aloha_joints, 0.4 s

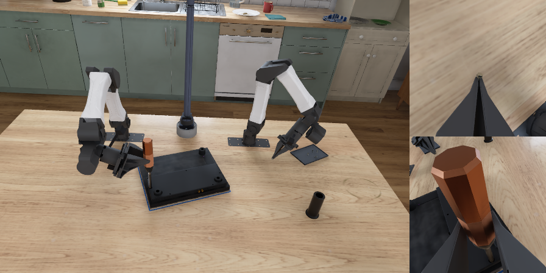R joints 2 22 97 59 22 92, 422 -116 185, -1 93 -38, 100 1 1, 31. L joints -62 1 133 69 67 77, 224 382 49, 17 -50 -85, -62 -72 31, 1. Camera 1206 47 850, -81 3 -58, 0 100 5
[-1.076, 0.022, 2.315, 1.211, 1.173, 1.348, 0.02, 0.027, 0.380, 1.699, 1.025, 0.390, 1.605, 0.42]

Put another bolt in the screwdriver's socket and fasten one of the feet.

[-0.791, 0.116, 2.361, 1.255, 0.944, 1.150, 0.00, 0.087, 0.347, 1.661, 1.080, 0.375, 1.623, 0.29]
